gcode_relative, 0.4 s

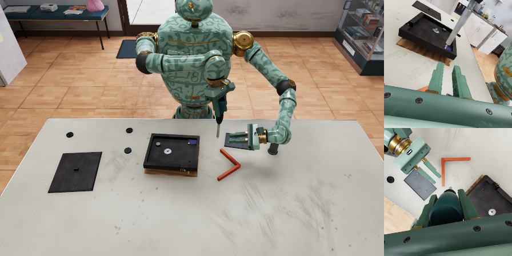R 532 109 281, 17 19 -97, 76 -65 0, 37. L 523 171 116, -17 -95 -26, -96 9 27, 18. Base. Camera 1406 -3 991, -74 -1 -68, -1 100 0

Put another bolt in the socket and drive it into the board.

T1 G91 G1 X-23.9 Y-69.2 Z-15.9 A0.2 B0.0 C-1.9 S0.1
T2 G91 G1 X-21.2 Y16.2 Z-11.8 A22.9 B13.0 C11.4 S13.2
